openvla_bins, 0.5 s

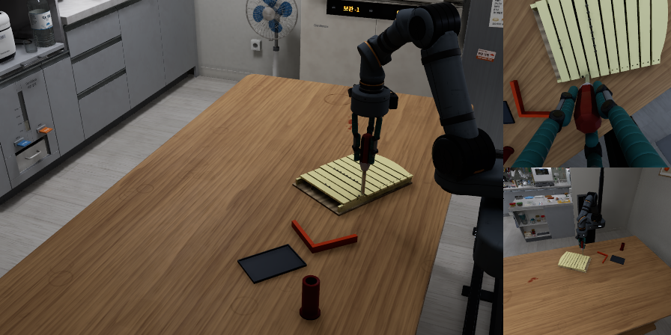R 318 -34 1646, 2 87 49, 43 -45 78, 32. Base. Camera 945, -2 -87 -49

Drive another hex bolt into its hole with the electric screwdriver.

128 132 131 128 128 128 39 128 128 128
